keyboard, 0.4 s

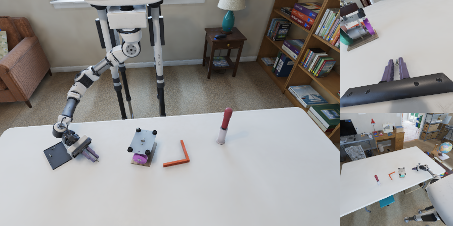R -383 834 559, 77 46 -43, -49 1 -87, 14. Base. Camera 851, -1 69 73, 100 1 0

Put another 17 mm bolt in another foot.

> f3 x1
